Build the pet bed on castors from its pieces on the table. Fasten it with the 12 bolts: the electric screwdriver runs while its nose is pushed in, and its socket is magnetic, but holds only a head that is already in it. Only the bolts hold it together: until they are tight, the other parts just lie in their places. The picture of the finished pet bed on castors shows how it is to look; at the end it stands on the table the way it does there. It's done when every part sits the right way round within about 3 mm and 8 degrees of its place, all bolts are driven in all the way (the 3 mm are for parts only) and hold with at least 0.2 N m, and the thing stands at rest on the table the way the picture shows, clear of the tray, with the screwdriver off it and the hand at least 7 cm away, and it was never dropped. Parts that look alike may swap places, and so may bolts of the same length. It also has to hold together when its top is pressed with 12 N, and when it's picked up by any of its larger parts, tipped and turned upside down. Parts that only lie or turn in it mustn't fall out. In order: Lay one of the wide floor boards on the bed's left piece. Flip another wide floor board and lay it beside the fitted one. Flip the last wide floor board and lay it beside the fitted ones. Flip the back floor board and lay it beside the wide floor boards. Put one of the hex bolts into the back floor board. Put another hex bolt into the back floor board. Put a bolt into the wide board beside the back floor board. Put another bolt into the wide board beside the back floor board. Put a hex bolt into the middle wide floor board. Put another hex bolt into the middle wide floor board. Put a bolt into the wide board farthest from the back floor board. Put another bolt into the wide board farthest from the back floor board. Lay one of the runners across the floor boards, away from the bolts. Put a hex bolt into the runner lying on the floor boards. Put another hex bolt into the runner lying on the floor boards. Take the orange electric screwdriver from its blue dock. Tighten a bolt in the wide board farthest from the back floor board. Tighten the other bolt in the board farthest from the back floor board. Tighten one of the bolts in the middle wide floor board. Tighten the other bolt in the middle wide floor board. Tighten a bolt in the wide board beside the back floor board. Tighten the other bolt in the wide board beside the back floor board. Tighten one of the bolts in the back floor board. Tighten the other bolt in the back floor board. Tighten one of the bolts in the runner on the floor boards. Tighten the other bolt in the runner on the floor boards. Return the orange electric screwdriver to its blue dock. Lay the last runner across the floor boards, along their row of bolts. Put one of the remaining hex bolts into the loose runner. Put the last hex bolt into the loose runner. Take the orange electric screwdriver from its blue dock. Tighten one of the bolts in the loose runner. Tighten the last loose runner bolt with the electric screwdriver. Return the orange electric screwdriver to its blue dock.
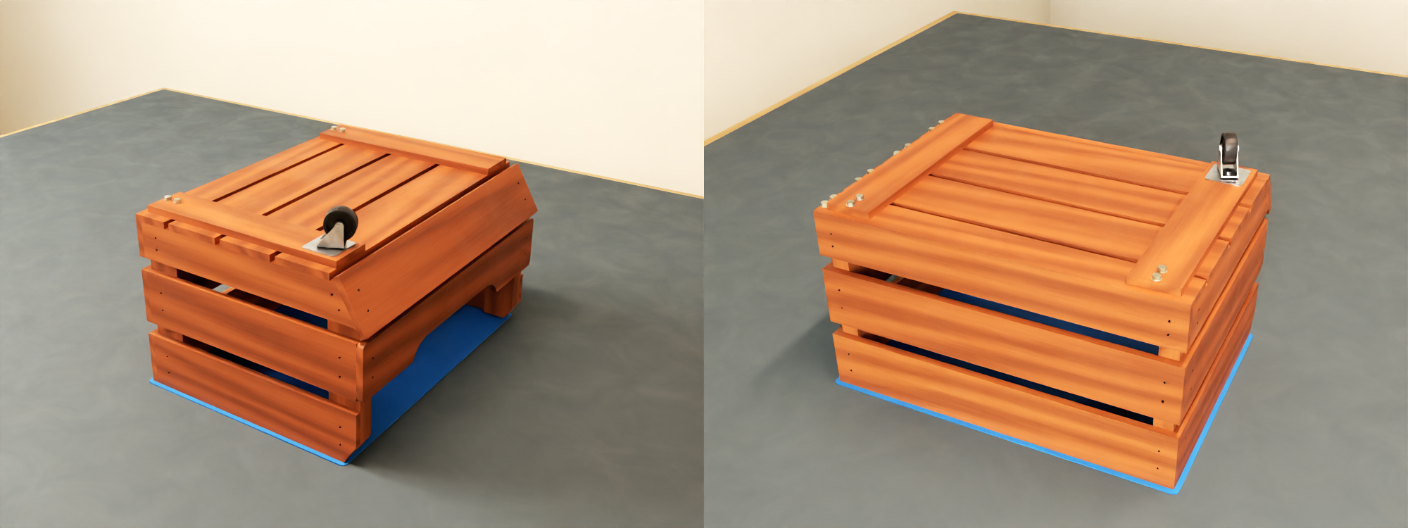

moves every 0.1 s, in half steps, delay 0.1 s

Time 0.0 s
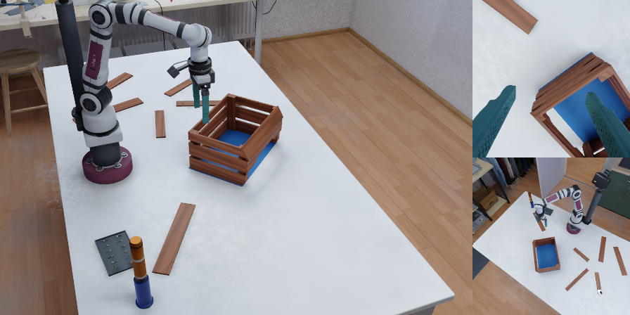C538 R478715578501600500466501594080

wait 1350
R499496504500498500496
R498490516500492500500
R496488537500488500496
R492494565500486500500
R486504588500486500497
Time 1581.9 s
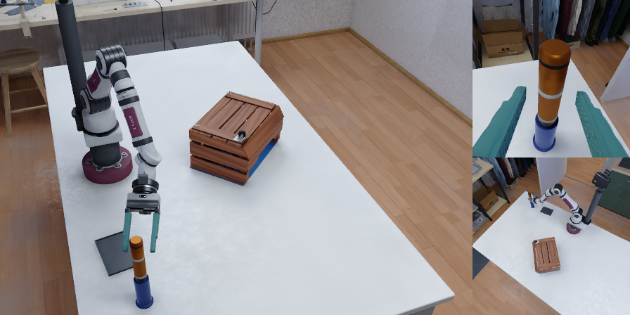C538 R443745465499548412400500502057

R501522460
R501518467
R499512476
hold
hold
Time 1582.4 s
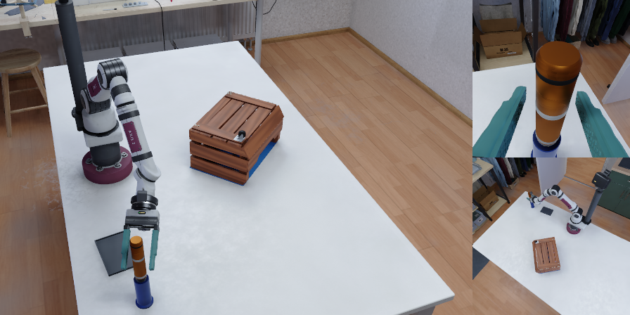C538 R444750456499548412400500502057

hold
R500500500500500500460
R500500500500500500460
R500500500500500500460
R500500500500500500460
R500500500500500500466
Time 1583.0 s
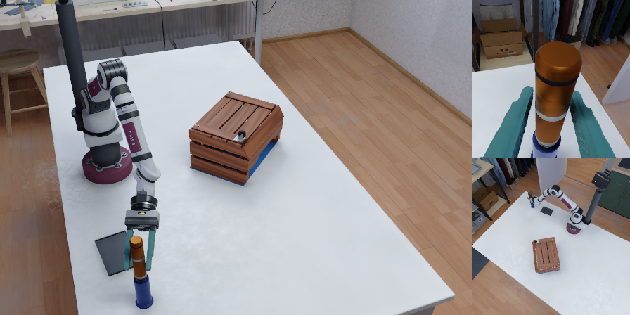C538 R444750456499548412400500501031

hold
R500496500
R501486498
R501472498
R500454500
R500438500
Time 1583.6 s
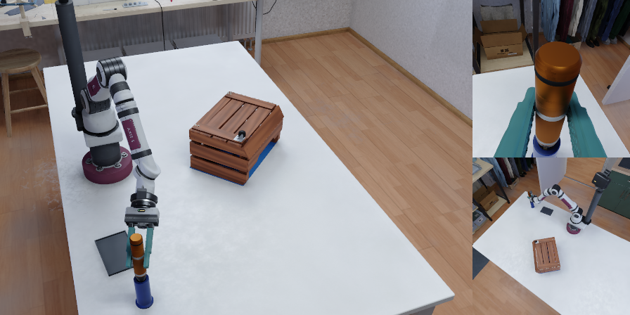C538 R444747456499548412400500501031

R500428500
R500422500
R500424500
R502434501
R501450498
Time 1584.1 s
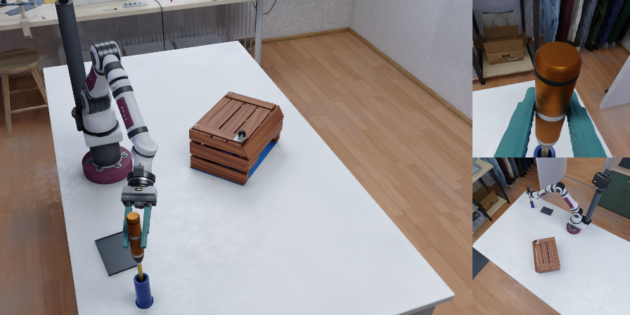C538 R444727456499548412400500501031

R501466498
R500484500
hold
R500498500
hold
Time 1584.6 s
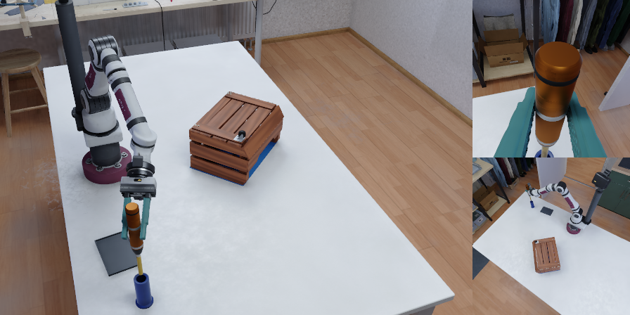C538 R444723456499548412400500501031

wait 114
R505492507500498500500
R515480517500494500500
R530472537500492500500
R545470559501490498500
R557472576501492498500
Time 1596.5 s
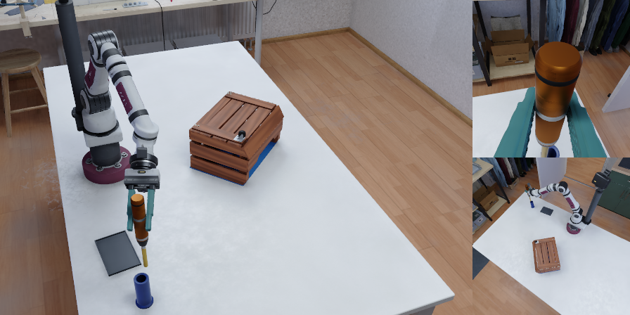C538 R448719462503547412400500497031

R561474584500492500500
R563476588500492500500
R560478591500492500500
R559482593501494498500
R556486593502494501500
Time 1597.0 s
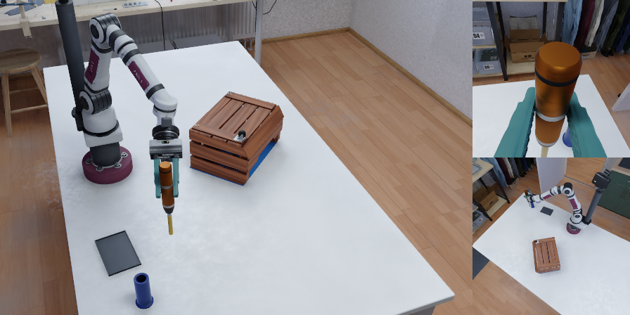C538 R463712484509547412400501490031

R553488596502494501500
R549484598501494498500
R548482600501494498500
R547482599500494500500
R544486599500494500500
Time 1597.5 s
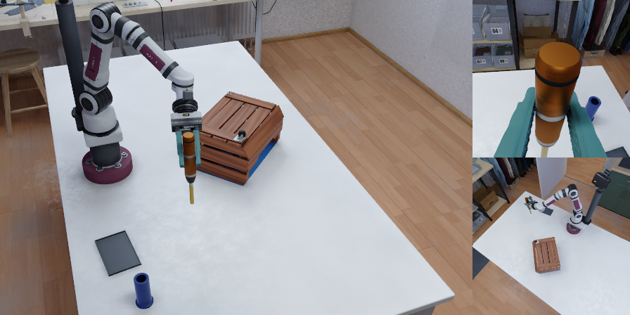C538 R475708510513547413401501485031

R539486598501494498500
R535486600503494500500
R534486601502494501500
R534486601500494500500
R534486601500494500500
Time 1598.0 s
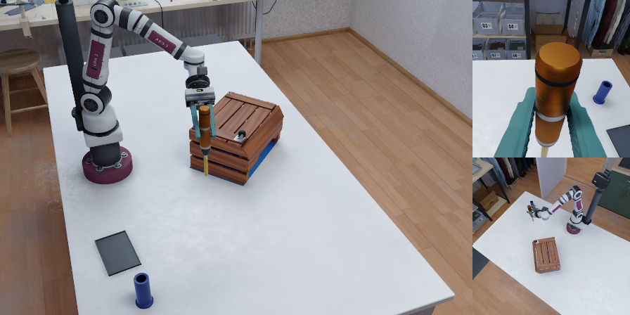C538 R484705536518548414402500480031

R533486603500494500500
R532486607502494501500
R529486608501494498500
R528488606501494498500
R526490605500494500500
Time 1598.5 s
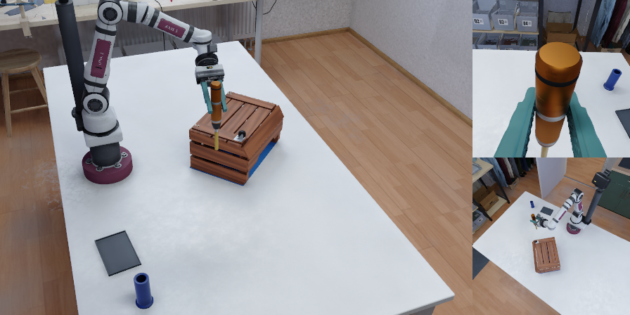C538 R492701563522548415403501475031

R526488605500494500500
R523490606500492500500
R519494607500492500500
R518496609500494500500
R522496610500494500500
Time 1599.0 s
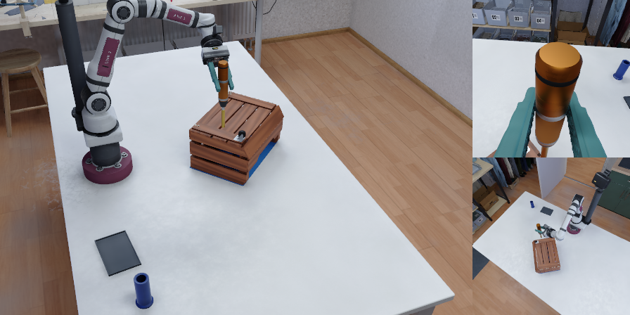C538 R496699591527548416405500470031

R521494609500492500500
R519494607500492500500
R515496609501492498500
R515500609501492498500
R514500611500492500500
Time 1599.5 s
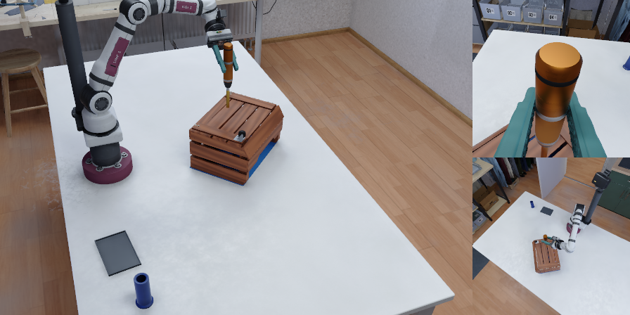C538 R500698619532548418407501464031

R513498612500492500500
R509502614500490500500
R504508613498490499500
R503516605498488499500
R502524594501486498500
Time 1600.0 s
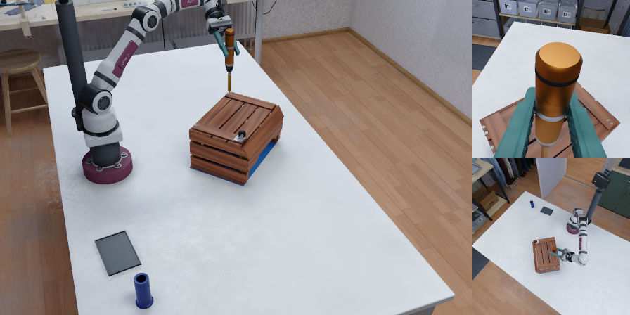C538 R502698647537548421409500458031

R502530565501488498500
R501532534500492500500
R501522511
R500510503500498500500
hold
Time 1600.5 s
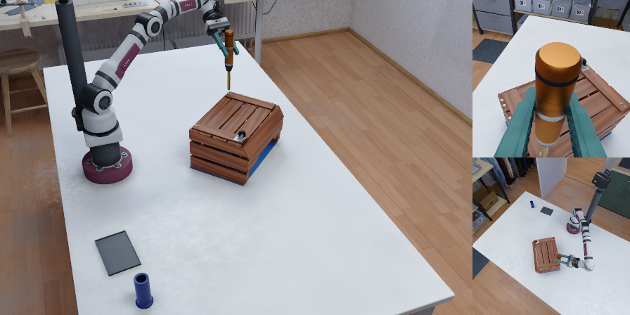C538 R502705659543548424413500451031

hold
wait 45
R497500500
R494504501
hold
R498504499
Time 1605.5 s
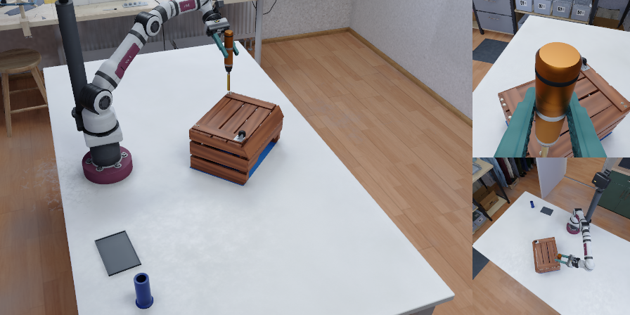C538 R501706659543548424413501451031

R500502500
hold
hold
R500500500
hold
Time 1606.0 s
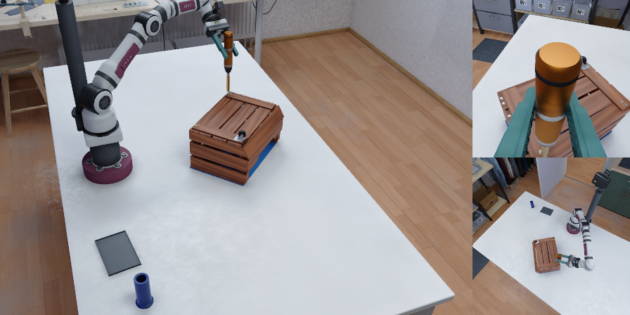C538 R501706659543548424413501451031

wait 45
R500502500
R500506500
R500508500
R500510500
R500510500
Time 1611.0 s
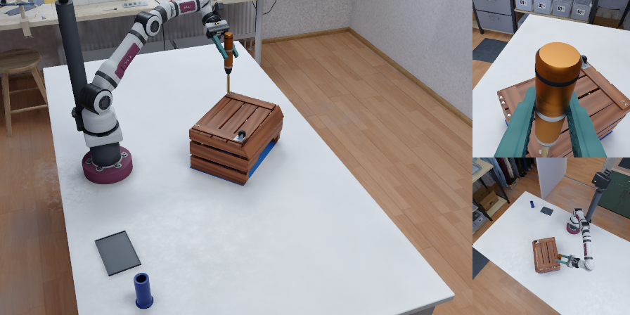C538 R501707659543548424413501451031

R500510500
hold
hold
hold
R500506500
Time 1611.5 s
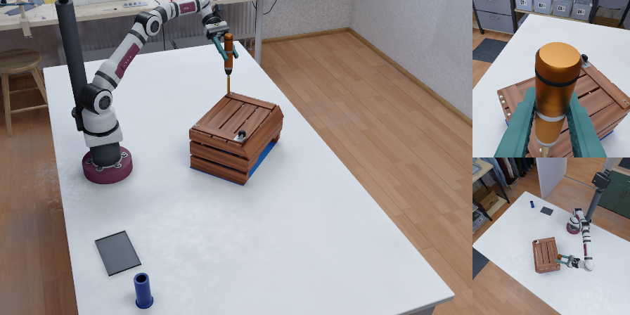C538 R501709659543548424413501451031

hold
R500506500
R500506500
hold
R500506500
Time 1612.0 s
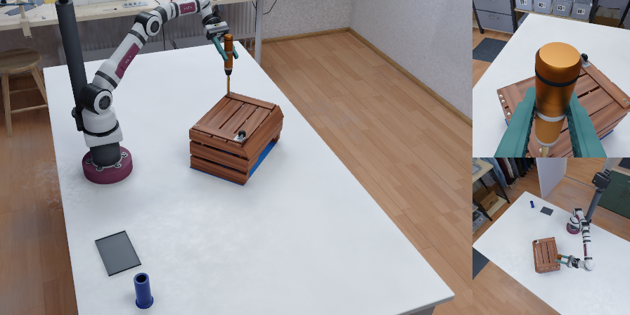C538 R501709659543548424413501451031

R500508500
hold
hold
hold
R500506500
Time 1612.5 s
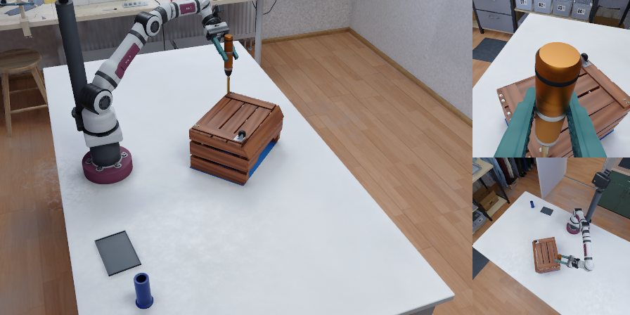C538 R501709659543548424413501451031

hold
R500508500
hold
hold
hold
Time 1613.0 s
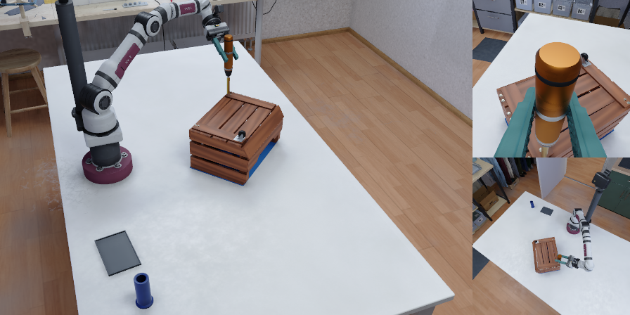C538 R501710659543548424413501451031

hold
R500508500
hold
hold
hold
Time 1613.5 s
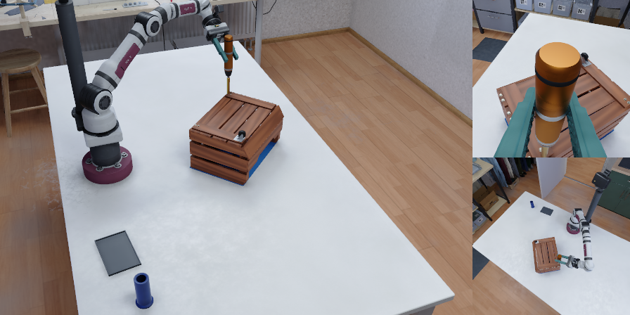C538 R501710659543548424413501451031

hold
hold
hold
R498508499
hold
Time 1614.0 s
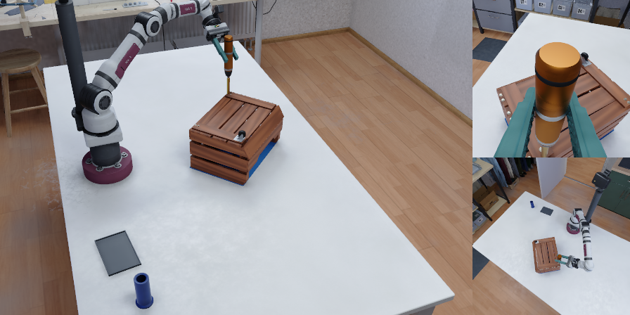C538 R501710659543548424413501451031

hold
hold
hold
hold
R500508500
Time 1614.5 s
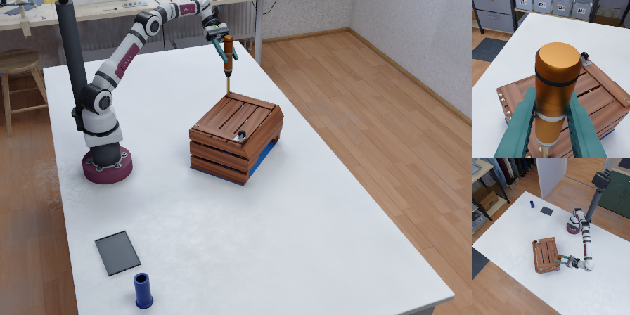C538 R501710659544548424413501451031

hold
hold
hold
hold
hold
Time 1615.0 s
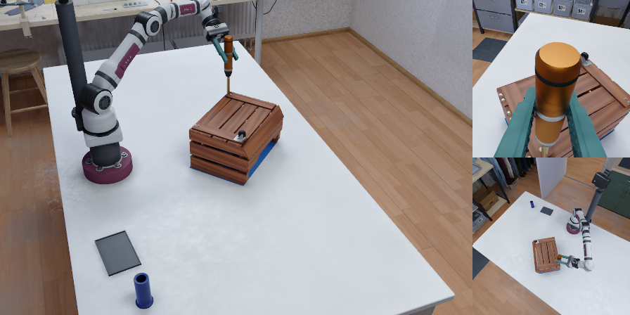C538 R501710659544548424413501451031

hold
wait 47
R500504500
R501494498
R501482498
R502474497
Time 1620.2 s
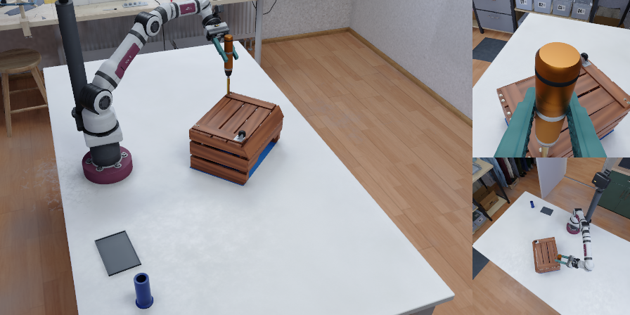C538 R501709659543548424413501451031

R508468496
R512480494
R513492493
R509498495
hold
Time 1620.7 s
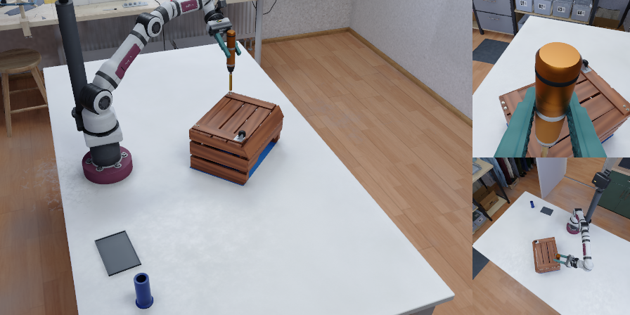C538 R504705657543548424413501451031

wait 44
R500502500
R499504502
R499506502
R499506502
hold
